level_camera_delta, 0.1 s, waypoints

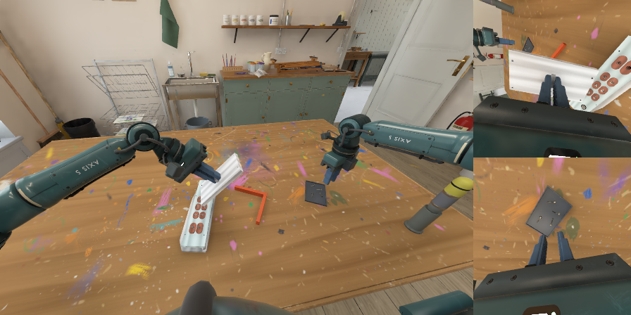R 335 419 433, 0 100 1, 87 -1 49, 22. L -63 331 350, 69 71 13, -70 70 -14, 6. Base. Camera 1276, 0 60 80, 100 0 0

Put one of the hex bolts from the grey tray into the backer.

R496504502500518500500 L500500500500500500494 B500499500
